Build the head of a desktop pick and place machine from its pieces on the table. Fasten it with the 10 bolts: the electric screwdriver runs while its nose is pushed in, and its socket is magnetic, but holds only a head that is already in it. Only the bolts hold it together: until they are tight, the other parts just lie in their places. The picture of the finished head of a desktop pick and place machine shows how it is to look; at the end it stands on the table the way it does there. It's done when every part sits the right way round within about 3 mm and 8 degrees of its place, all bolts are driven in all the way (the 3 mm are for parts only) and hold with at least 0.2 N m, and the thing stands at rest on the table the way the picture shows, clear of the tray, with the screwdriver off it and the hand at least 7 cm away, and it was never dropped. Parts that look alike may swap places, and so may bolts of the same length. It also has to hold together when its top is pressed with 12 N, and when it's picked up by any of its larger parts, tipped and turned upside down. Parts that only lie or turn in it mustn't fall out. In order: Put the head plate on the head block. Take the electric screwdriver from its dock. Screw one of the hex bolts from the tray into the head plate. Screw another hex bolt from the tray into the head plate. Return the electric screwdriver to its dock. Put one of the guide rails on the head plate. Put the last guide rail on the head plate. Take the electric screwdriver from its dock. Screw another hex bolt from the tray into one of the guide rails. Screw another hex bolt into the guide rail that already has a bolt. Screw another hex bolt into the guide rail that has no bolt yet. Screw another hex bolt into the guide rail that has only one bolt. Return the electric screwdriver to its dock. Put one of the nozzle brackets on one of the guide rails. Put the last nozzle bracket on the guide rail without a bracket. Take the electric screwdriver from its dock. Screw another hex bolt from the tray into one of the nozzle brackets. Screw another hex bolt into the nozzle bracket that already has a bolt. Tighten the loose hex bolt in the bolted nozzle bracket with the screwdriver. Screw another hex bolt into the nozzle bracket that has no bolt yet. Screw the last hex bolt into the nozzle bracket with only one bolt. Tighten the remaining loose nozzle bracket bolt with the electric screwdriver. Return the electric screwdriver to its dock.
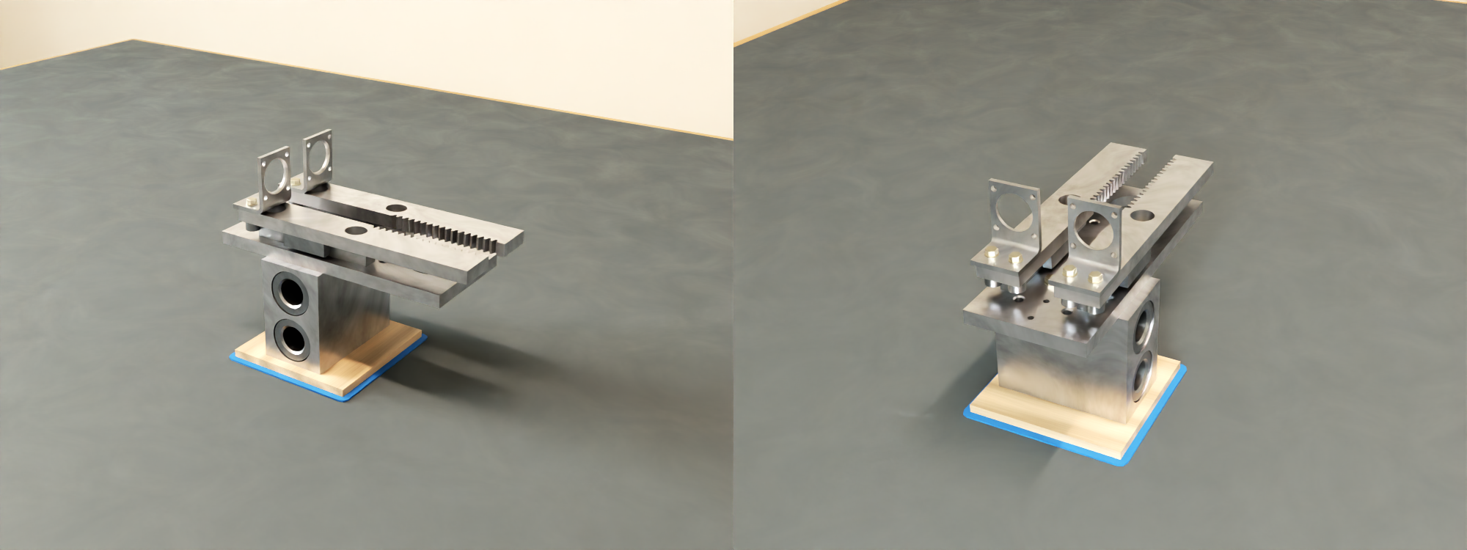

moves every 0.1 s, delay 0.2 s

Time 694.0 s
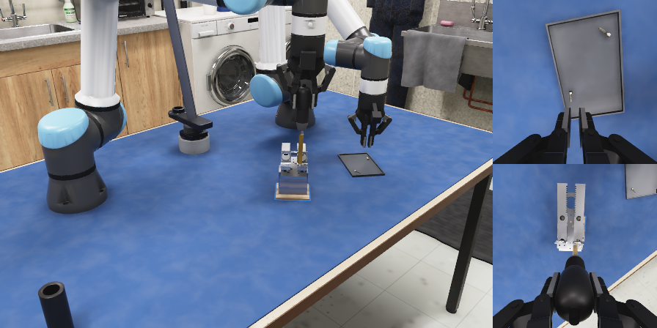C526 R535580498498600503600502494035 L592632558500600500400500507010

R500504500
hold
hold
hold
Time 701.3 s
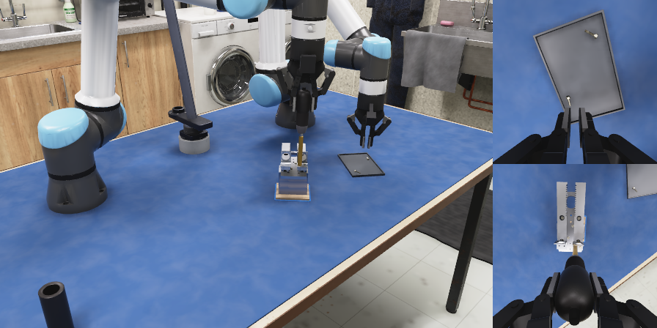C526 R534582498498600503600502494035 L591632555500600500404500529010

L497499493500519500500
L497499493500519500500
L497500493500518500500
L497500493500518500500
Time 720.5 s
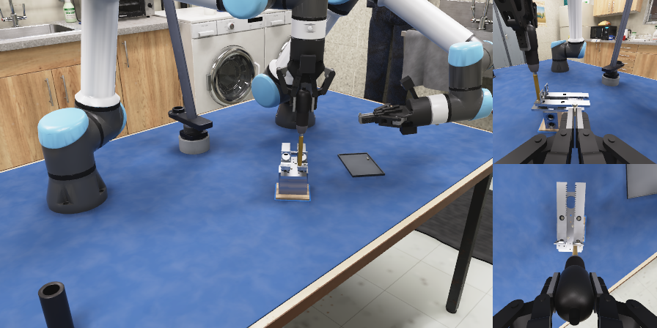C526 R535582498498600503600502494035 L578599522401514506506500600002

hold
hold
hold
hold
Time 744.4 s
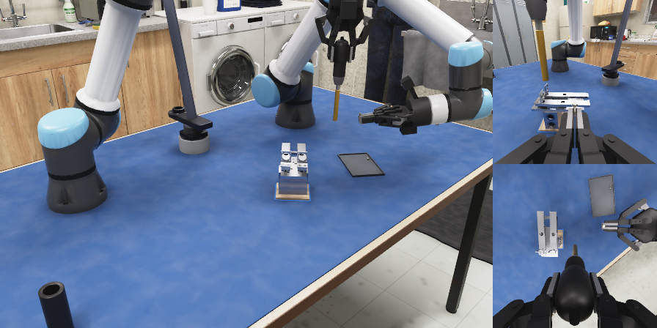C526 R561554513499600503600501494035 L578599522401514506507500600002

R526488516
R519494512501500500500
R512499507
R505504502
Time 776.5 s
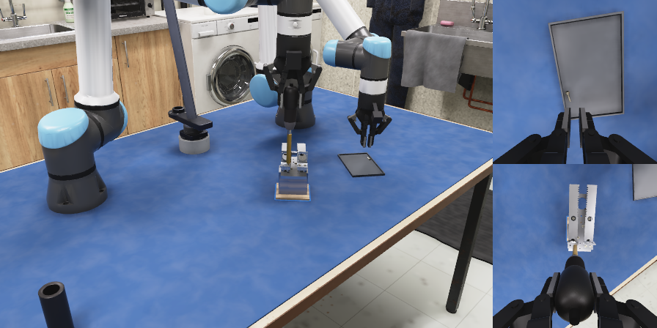C526 R527580498499600505600501494035 L592632558500600500400500504010

hold
hold
hold
hold
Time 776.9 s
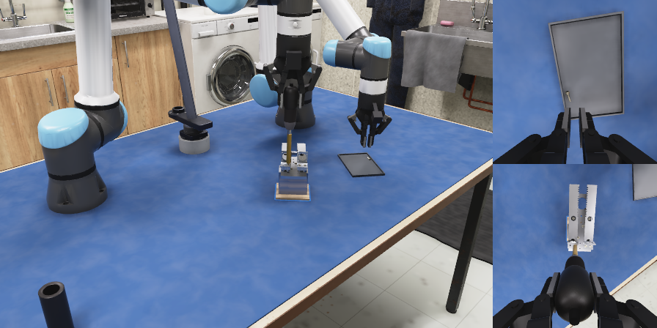C526 R527580498499600505600501494035 L592632558500600500400500504010

hold
hold
hold
hold
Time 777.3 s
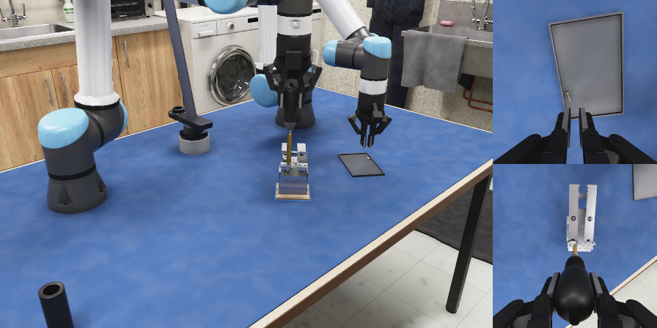C526 R527580498499600505600501494035 L592632558500600500400500504010

hold
hold
hold
hold
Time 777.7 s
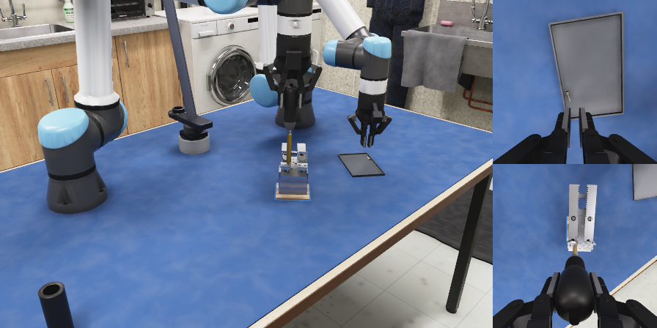C526 R527580498499600505600501494035 L592632558500600500400500504010

R500502500
R500503500
R500504500
R500504500
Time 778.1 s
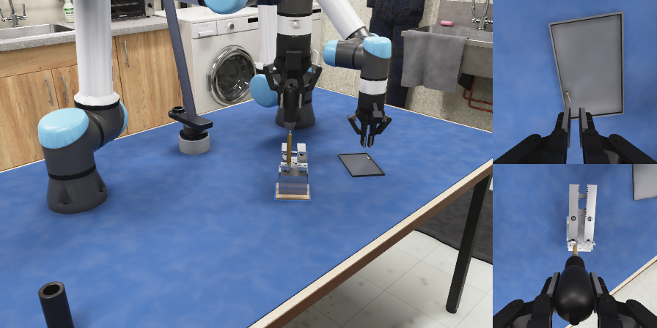C526 R527580498499600505600501494035 L592632558500600500400500504010

hold
hold
hold
hold
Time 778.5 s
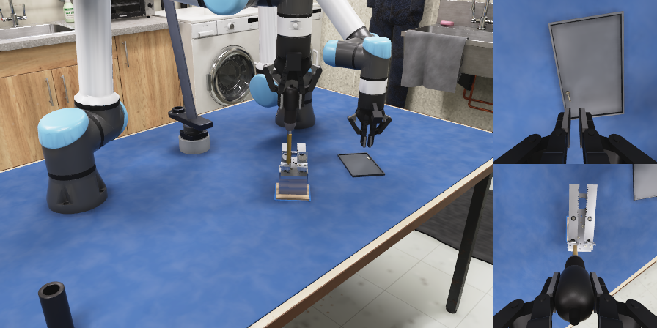C526 R527580498499600505600501494035 L592632558500600500400500504010

hold
R500504500
hold
hold
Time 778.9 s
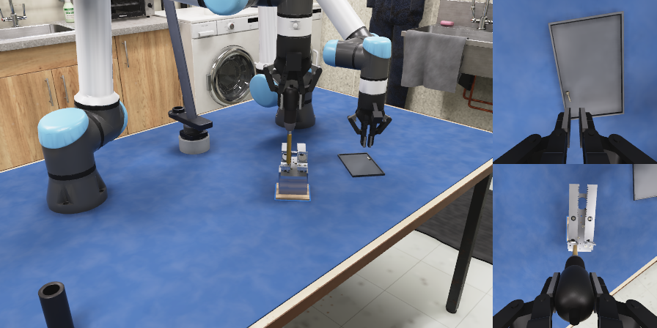C526 R527580498499600505600501494035 L592632558500600500400500504010

hold
hold
hold
hold
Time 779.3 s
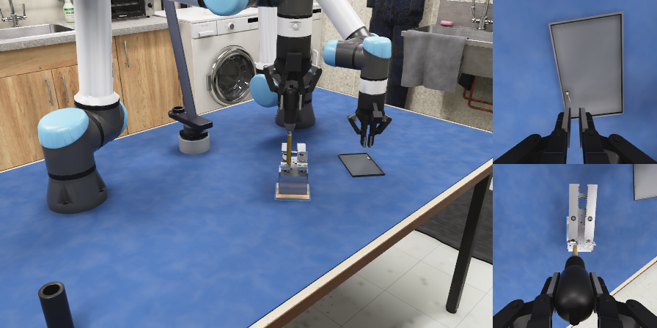C526 R527581498499600505600501494035 L592632558500600500400500504010

hold
hold
hold
R500503500
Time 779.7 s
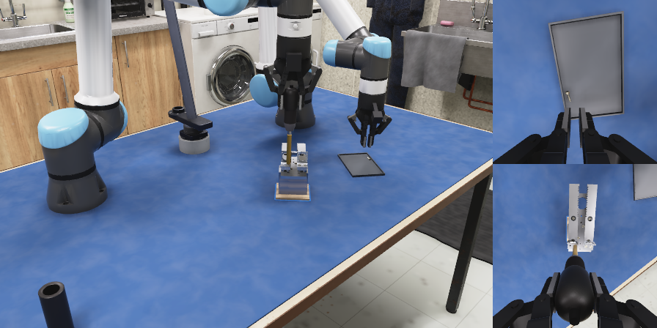C526 R527581498499600505600501494035 L592632558500600500400500504010

hold
hold
hold
hold
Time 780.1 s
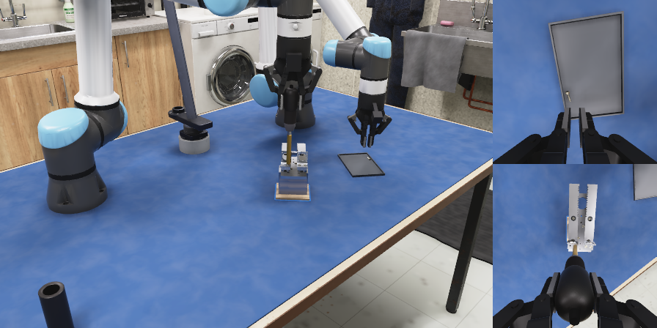C526 R527581498499600505600501494035 L592632558500600500400500504010

hold
hold
hold
hold
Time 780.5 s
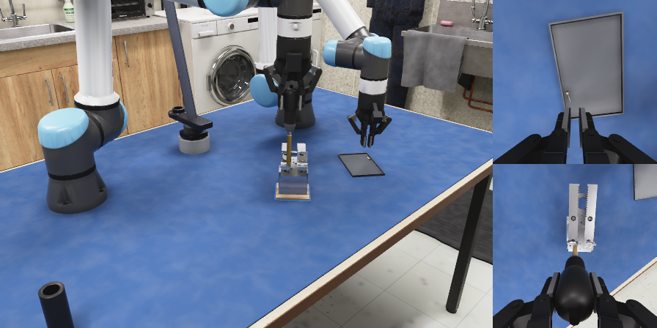C526 R527581498499600505600501494035 L592632558500600500400500504010

hold
hold
hold
hold
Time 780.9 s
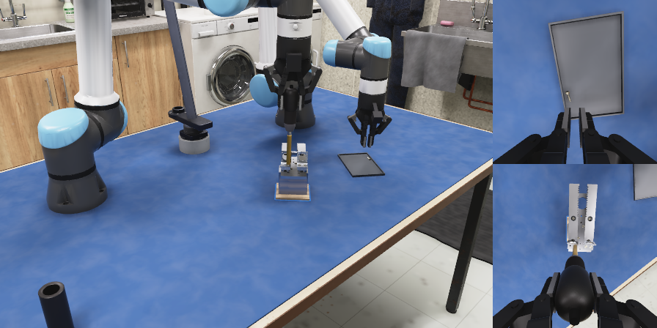C526 R527581498499600505600501494035 L592632558500600500400500504010

hold
hold
hold
hold
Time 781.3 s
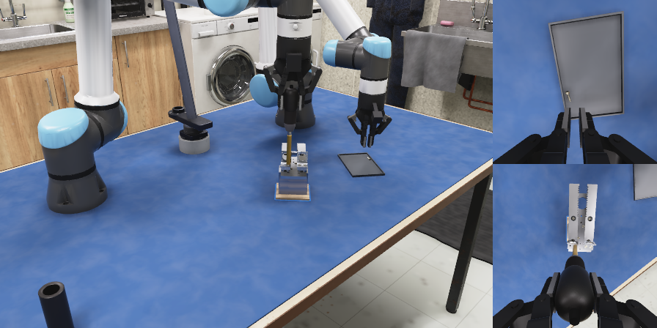C526 R527581498499600505600501494035 L592632558500600500400500504010

hold
hold
hold
hold
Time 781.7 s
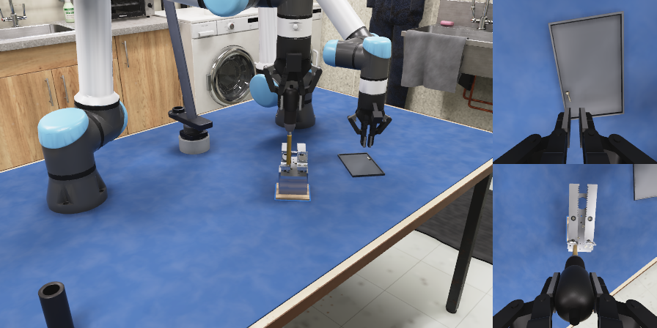C526 R527581498499600505600501494035 L592632558500600500400500504010

hold
hold
hold
hold
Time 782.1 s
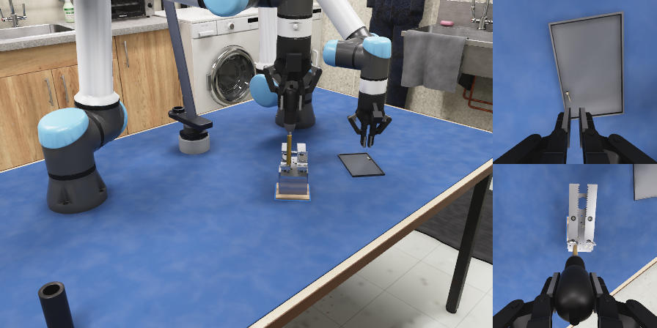C526 R527581498499600505600501494035 L592632558500600500400500504010

hold
hold
hold
hold
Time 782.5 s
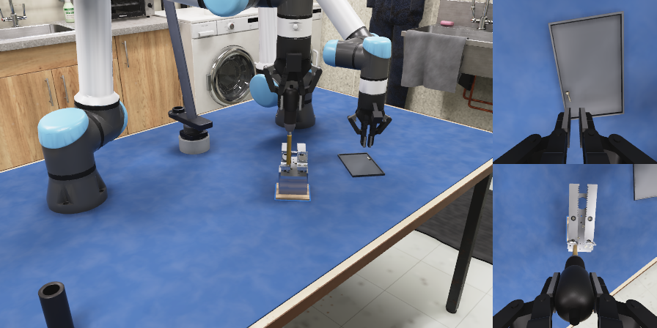C526 R527581498499600505600501494035 L592632558500600500400500504010

hold
hold
hold
hold
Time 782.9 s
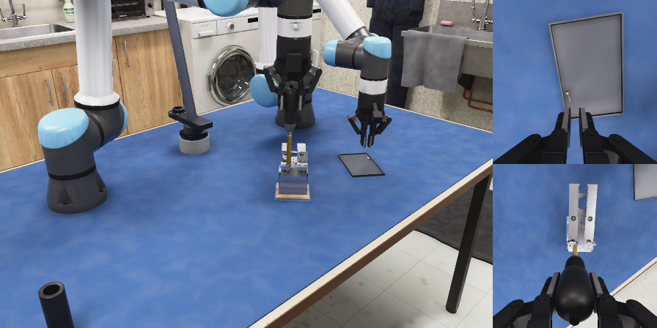C526 R527581498499600505600501494035 L592632558500600500400500504010

hold
hold
hold
hold
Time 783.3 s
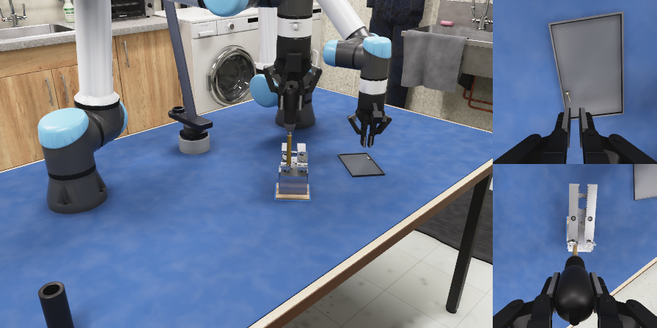C526 R527581498499600505600501494035 L592632558500600500400500504010

hold
hold
hold
hold
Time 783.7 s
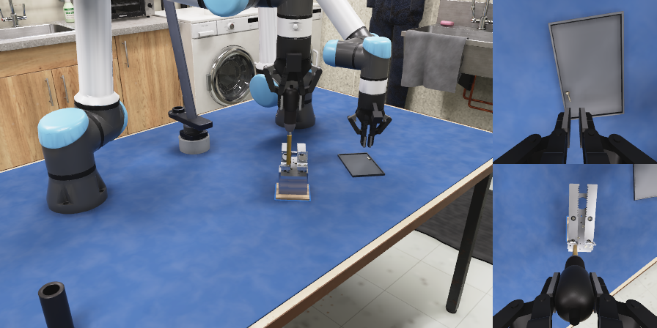C526 R527581498499600505600501494035 L592632558500600500400500504010

hold
hold
hold
hold
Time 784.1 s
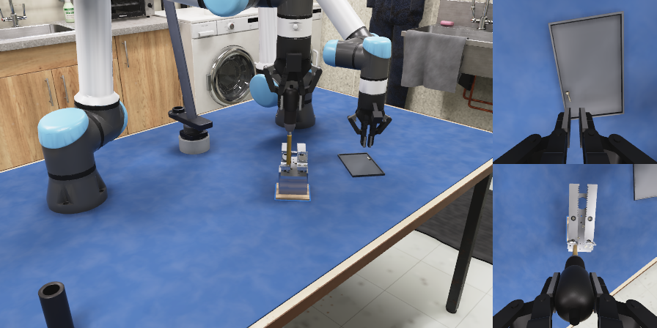C526 R527581498499600505600501494035 L592632558500600500400500504010

hold
hold
hold
hold
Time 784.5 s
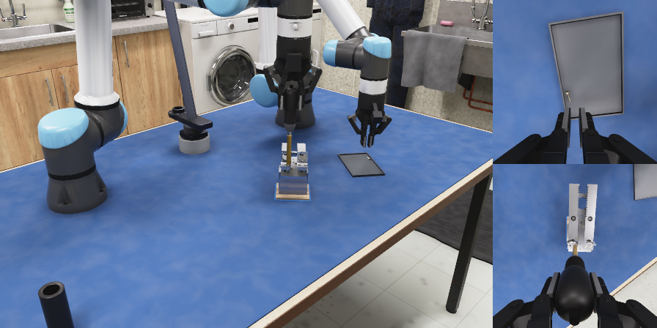C526 R527581498499600505600501494035 L592632558500600500400500504010

hold
hold
hold
L500500500500499500500
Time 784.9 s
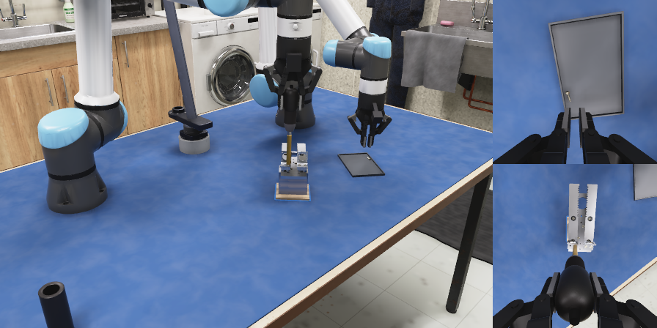C526 R527581498499600505600501494035 L592632558500600500400500504010

L501499499500498500500
L502498499500495501500
L503498499500491501500
L504497498500489500500
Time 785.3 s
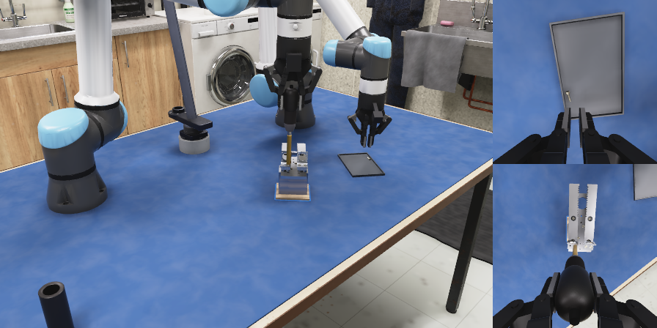C526 R527581498499600505600501494035 L593632558500600500400500502010

L504497498500488500500
L503501499500490500500
L502505499500493500500
L501509499501496500500
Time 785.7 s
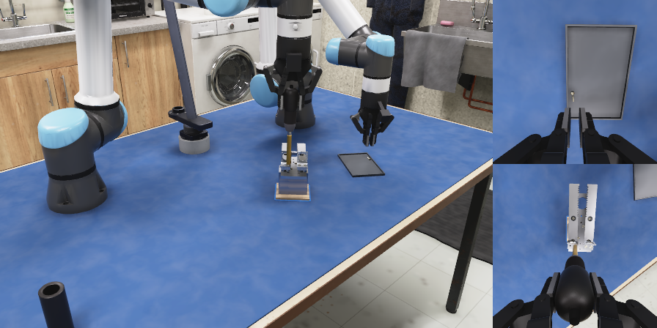C526 R527581498499600505600501494035 L594630557500600500401500485010

L501511500500498500500
L500510500
L500507500
L500504500
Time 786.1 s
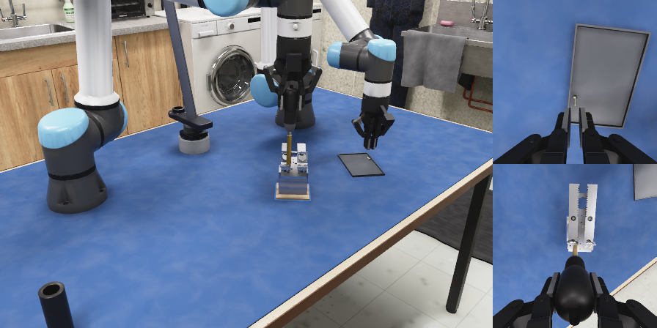C526 R527581498499600505600501494035 L595635557499600500402499479010

hold
hold
hold
hold
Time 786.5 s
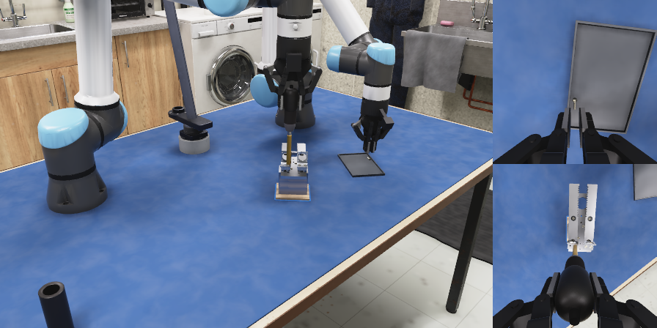C526 R527581498499600505600501494035 L595636557500600500402500480010

hold
hold
hold
hold
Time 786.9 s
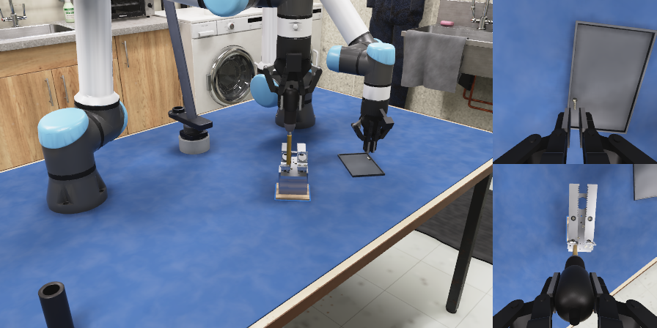C526 R527581498499600505600501494035 L595636557500600500402500480010

hold
hold
hold
hold
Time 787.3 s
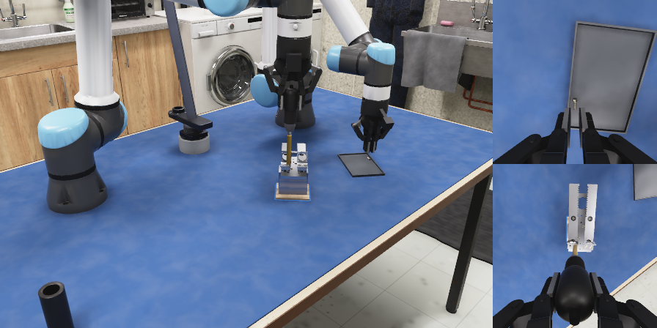C526 R527581498499600505600501494035 L595636557500600500402500480010

hold
hold
hold
hold
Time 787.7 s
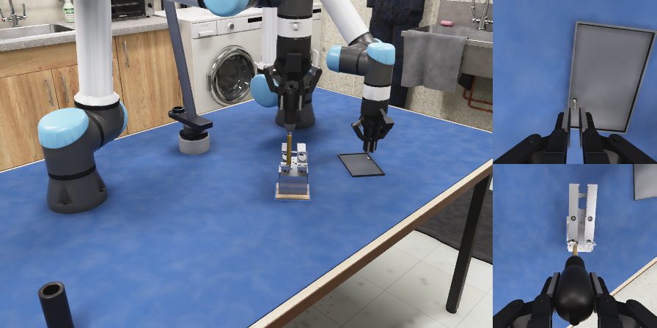C526 R527581498499600505600501494035 L595636557500600500402500480010

hold
hold
hold
hold
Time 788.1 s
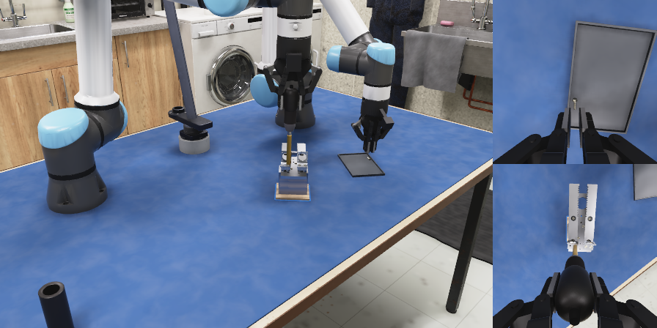C526 R527581498499600505600501494035 L595636557500600500402500480010

hold
hold
hold
hold
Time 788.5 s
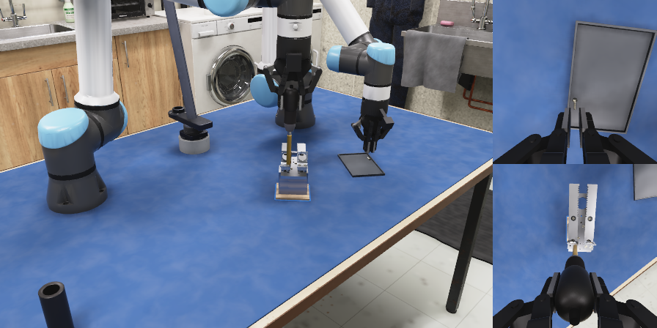C526 R527581498499600505600501494035 L595636557500600500402500480010

hold
hold
hold
hold
